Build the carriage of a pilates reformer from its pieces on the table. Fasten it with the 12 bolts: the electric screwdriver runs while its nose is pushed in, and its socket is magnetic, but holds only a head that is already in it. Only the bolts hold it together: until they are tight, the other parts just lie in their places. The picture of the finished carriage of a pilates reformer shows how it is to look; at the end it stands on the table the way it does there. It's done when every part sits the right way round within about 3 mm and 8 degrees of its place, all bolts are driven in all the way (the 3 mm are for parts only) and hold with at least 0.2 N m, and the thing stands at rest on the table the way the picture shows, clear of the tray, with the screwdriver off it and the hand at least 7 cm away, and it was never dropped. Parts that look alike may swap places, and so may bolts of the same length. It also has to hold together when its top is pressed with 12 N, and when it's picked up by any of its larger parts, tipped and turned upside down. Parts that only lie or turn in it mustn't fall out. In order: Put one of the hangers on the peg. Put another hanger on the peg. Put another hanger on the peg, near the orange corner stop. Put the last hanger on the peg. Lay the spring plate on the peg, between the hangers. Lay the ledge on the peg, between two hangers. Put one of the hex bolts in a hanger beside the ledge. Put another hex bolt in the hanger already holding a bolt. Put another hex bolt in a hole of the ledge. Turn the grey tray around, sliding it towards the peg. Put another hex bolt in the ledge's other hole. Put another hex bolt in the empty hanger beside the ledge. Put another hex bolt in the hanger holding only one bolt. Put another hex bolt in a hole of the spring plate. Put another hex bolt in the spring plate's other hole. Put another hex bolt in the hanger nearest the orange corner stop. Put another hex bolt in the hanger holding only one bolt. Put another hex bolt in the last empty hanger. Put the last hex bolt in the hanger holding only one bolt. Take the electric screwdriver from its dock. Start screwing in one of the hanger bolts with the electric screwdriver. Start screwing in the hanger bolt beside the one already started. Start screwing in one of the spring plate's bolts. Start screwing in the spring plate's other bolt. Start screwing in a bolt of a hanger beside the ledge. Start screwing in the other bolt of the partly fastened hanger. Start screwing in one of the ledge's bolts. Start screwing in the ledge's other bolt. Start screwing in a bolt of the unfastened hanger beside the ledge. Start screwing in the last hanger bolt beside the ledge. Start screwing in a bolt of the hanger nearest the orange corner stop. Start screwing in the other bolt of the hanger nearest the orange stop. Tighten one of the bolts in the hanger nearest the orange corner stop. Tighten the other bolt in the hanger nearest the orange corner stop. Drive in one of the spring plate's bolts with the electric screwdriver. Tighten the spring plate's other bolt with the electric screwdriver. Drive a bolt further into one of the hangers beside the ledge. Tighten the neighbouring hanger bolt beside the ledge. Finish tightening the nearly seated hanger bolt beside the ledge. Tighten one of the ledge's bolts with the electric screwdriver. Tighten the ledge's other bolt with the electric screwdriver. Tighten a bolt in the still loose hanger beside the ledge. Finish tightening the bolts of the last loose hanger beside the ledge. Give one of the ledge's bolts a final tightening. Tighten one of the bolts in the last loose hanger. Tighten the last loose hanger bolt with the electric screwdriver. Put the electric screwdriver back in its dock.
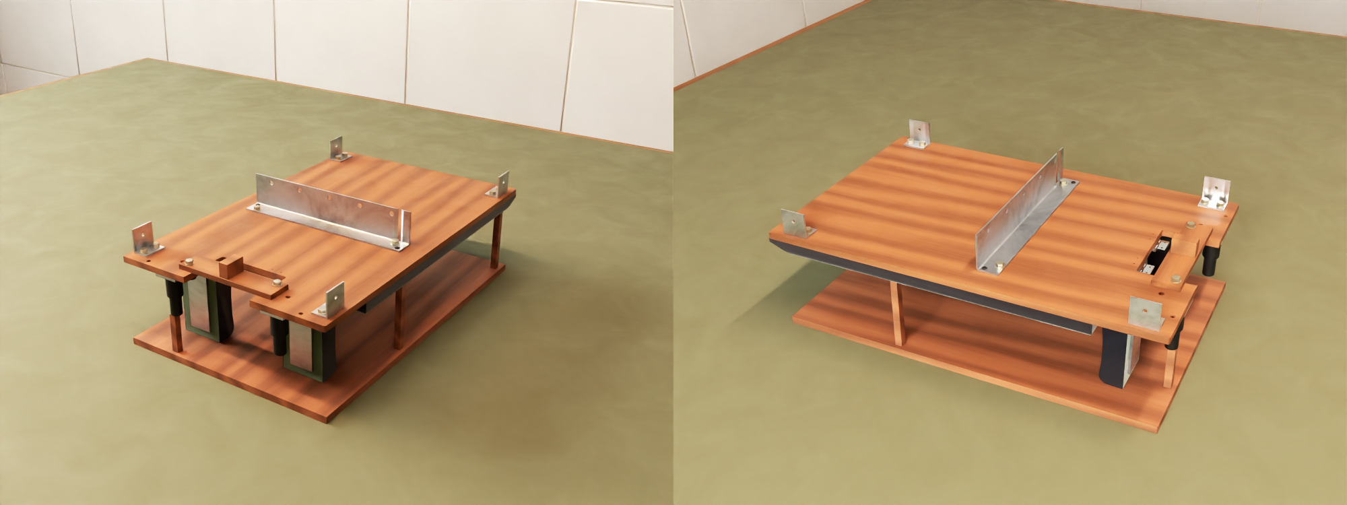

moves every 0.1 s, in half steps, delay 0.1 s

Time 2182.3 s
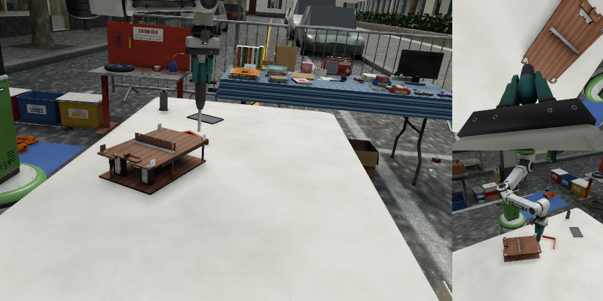C521 R484554543502600496405500469032e405498524

hold
R500496500
hold
hold
hold
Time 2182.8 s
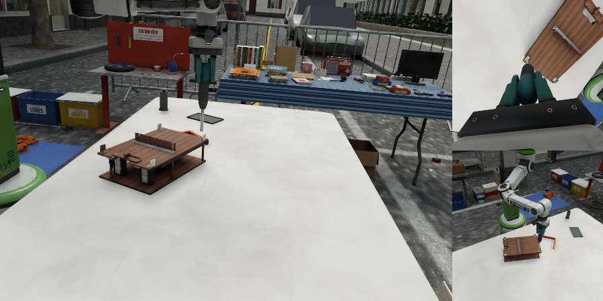C521 R487554545501600496406500467032e406498525

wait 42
R498498498
R499498492
R498500489
R499508494
R498516498
R500520500
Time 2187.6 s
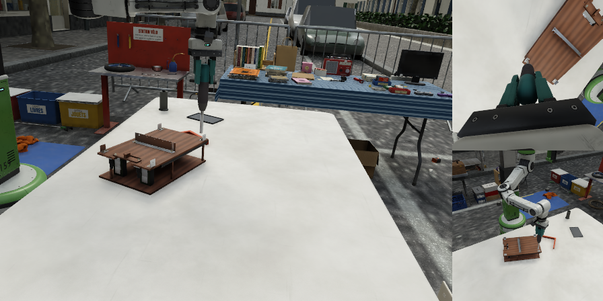C521 R486556543501600496406500467032e406499524

R500518500e499518504
R502510500
R500504500
hold
R498502500
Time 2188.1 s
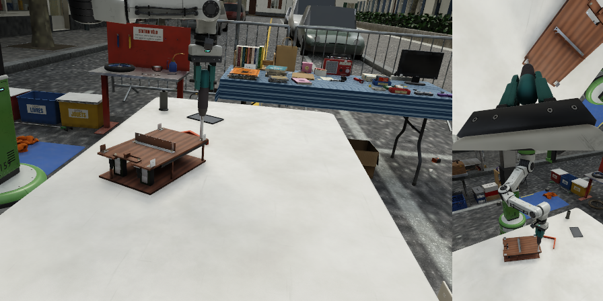C521 R487560543501600496406500467032e406502525

R500500500
hold
hold
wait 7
R500498500500506500500
R500498500500538500500
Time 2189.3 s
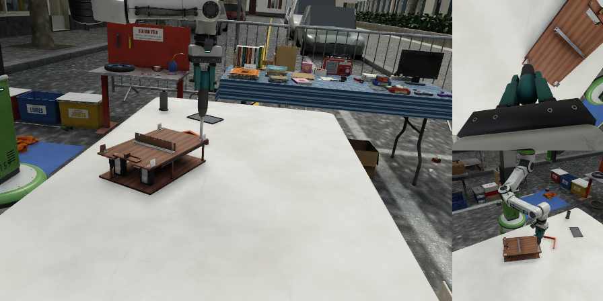C521 R486560543501600496406500467032e406502525

R500498500500574500500
R498498502500590500500
R495498503500580500500
R498498502500516500500
R500498500500446500500
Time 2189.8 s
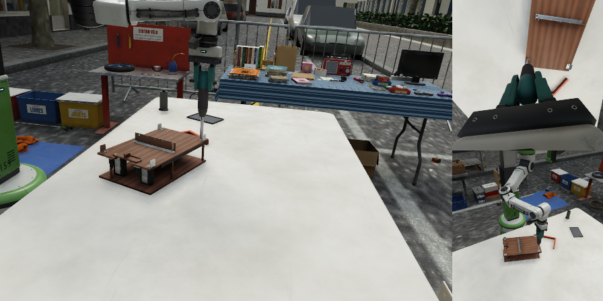C521 R486560543499600496403500525032e406504526

R500496500502412500500
R500496500502406500500
R502494500500408500500
R502494498500408500500
R502494500500408500500e496492497
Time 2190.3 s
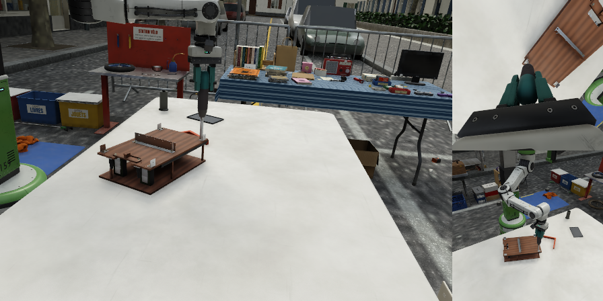C521 R486561543502600496406500465032e405501525

R502494500500420500500
R502494502500484500500
R500496500500554500500
R496496499500586500500
R496496499500586500500
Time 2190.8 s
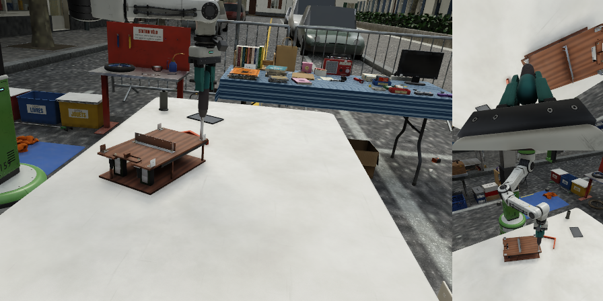C521 R487561543503600498433500426032e405500525

R496496499500554500500
R498496500500520500500
hold
hold
hold
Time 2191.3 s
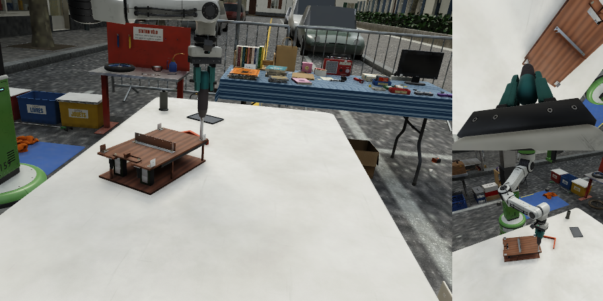C521 R486561543502600496406500467032e405502525

hold
hold
R500496502
R500500502
R500504502
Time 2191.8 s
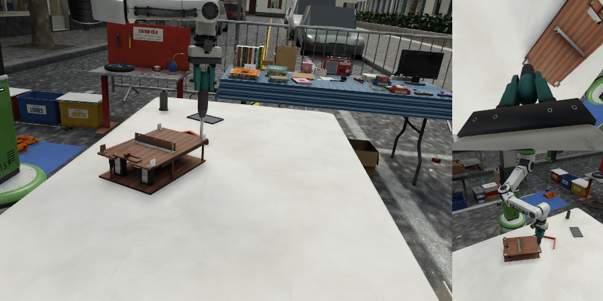C521 R486561543502600496406500467032e405502525

R500510500
hold
R500508500
hold
hold
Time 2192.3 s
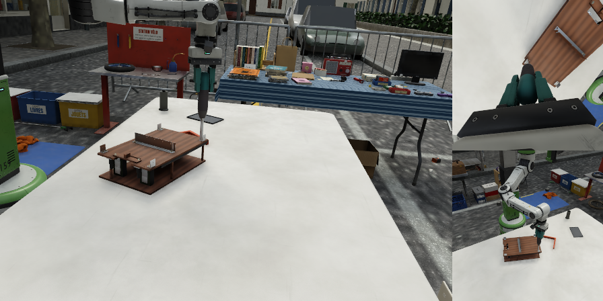C521 R487561543501600496406500467032e406502525

R498500502
R498494502
R498494500
R500498500
R500502500
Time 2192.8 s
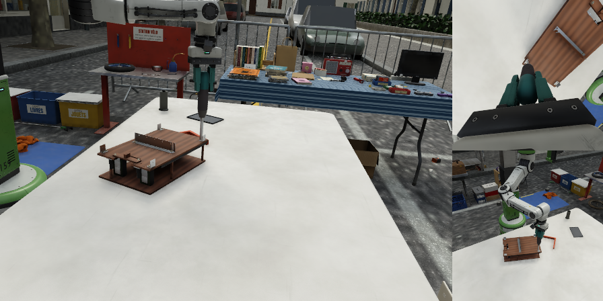C521 R486561543502600496406500467032e405502525

R500508502
R500510500
hold
hold
hold
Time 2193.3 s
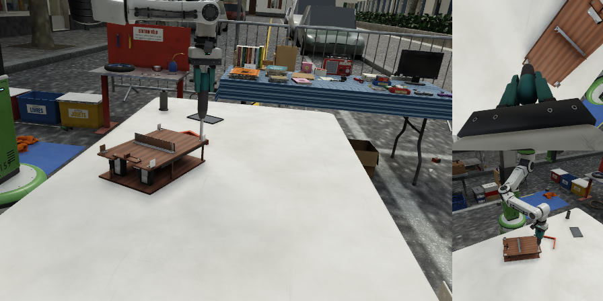C521 R486562543501600496406500467032e405502525

R500500502
R498494502
R498494500
R500496500
R500502500
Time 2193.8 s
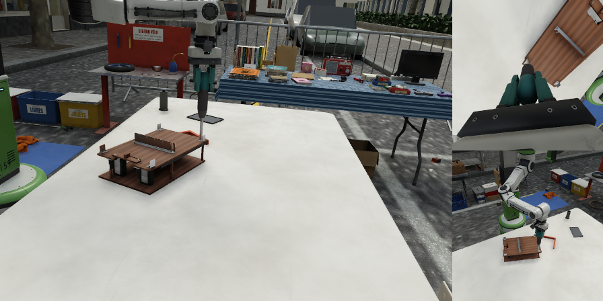C521 R486561543502600496406500467032e405502525

R500508502
R500510500
hold
hold
hold
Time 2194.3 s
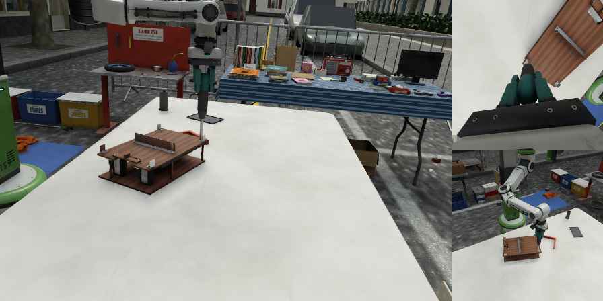C521 R486562543501600496406500467032e405502525

R500498500
R500492500
R500492500
hold
hold
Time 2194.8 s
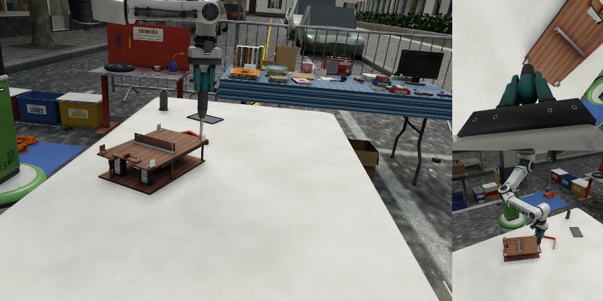C521 R486561543501600496406500467032e405502525

R500496500
hold
hold
hold
hold
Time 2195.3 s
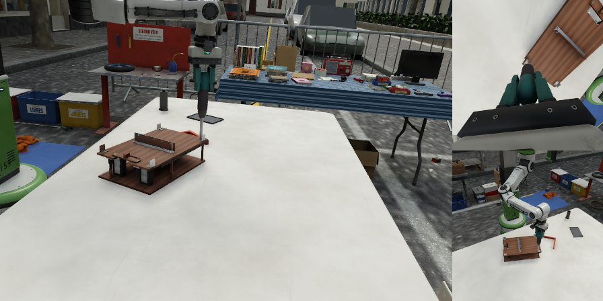C521 R486561543501600496406500467032e405502525

hold
hold
hold
hold
R500500500
R498502500500502498500
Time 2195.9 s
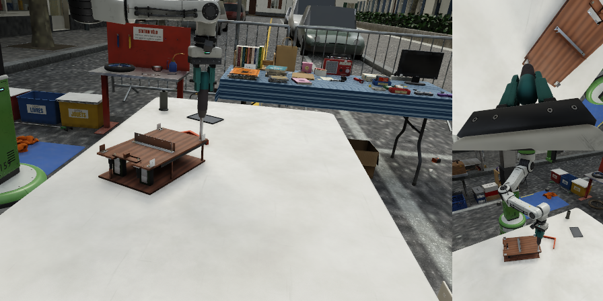C521 R486561543501600496406500467032e405502525

R498506502
R500512502
R500512502500502500500
hold
R500500500500502500500
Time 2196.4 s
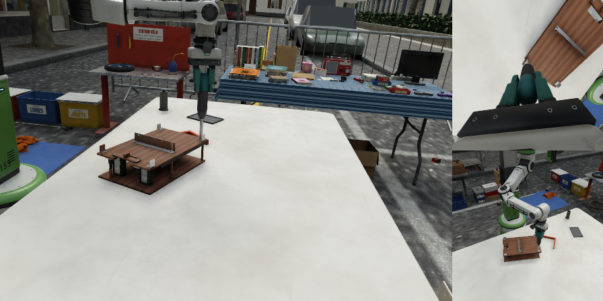C521 R486562543501600496405500468032e405502525

R500492500
R500494500500502498500
R500496500500504498500
hold
hold
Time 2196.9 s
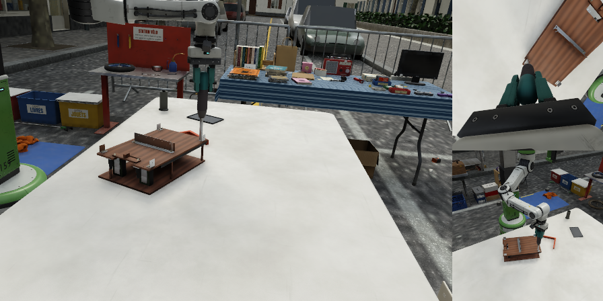C521 R486561543501600496405500470032e405502525

R500496500500502498500
R500498500
hold
hold
hold
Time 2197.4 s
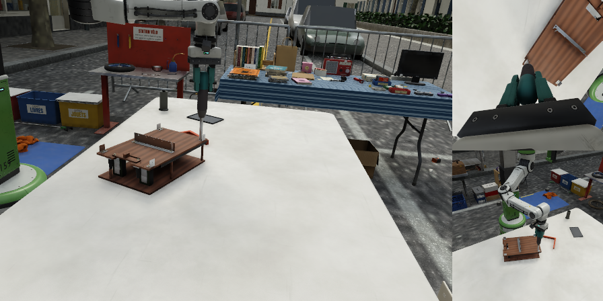C521 R486561543501600496404500471032e405502525

hold
hold
hold
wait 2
R502500500
R502502500500502498500
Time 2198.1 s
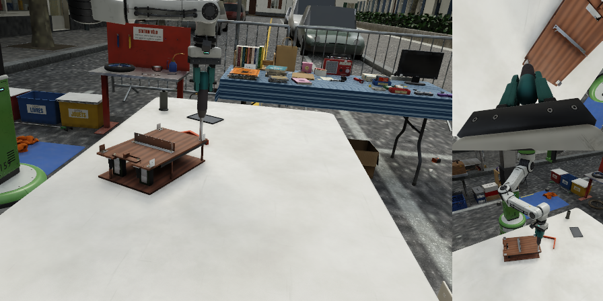C521 R486561543501600496404500471032e405502525

R502508500
R500512502500502498500
R500510502500502498500
R500506500500502498500
R500498500
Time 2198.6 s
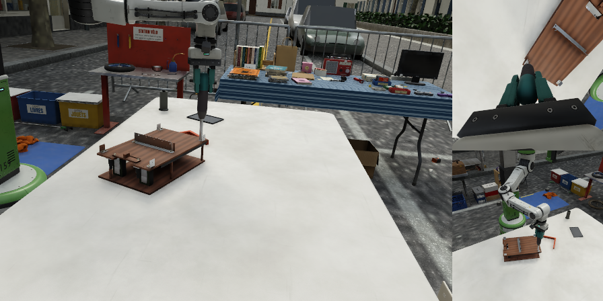C521 R486562543501600496404500473032e405502525

R502492500500502498500
R502494500
R500494500500502498500
R500496500500502498500
R500496500500502498500
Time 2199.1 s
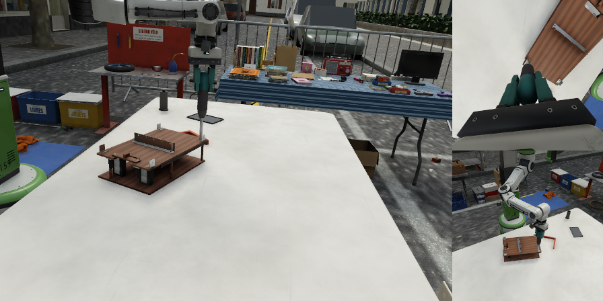C521 R486561543501600496403500475032e406502525

R500496502500502498500
R500498500500502498500
R502498500
hold
hold
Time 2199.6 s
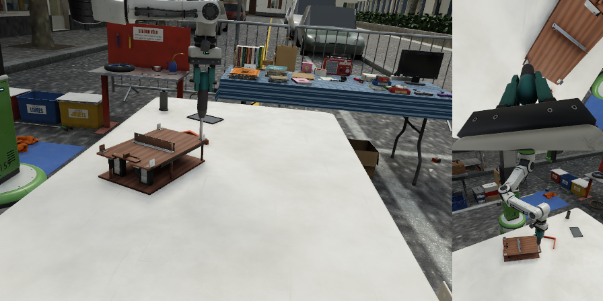C521 R486561543501600496403500476032e406502525

hold
hold
hold
hold
R500500500
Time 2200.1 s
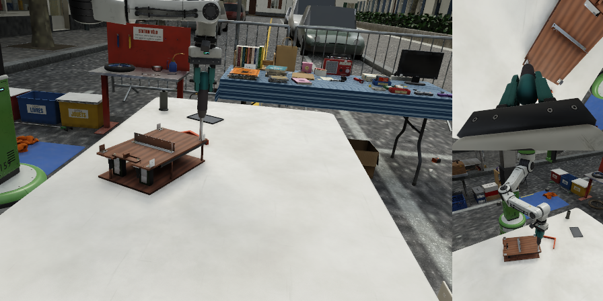C521 R486561543501600496403500476032e406502525

R500502500500502498500
R500504502e498514502
R500510502500502498500
hold
R500506500502502498500
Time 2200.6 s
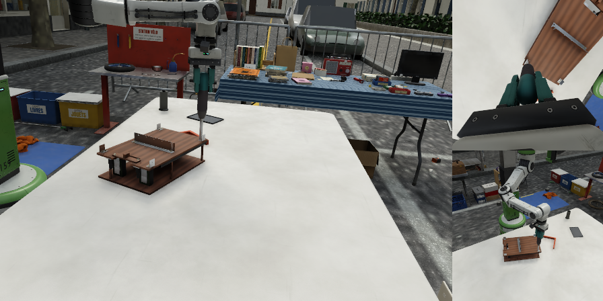C521 R486562543501600495403500477032e406503526

R502502500
R502494500500502498500
R502494502500502498500
R500496500500502498500
hold
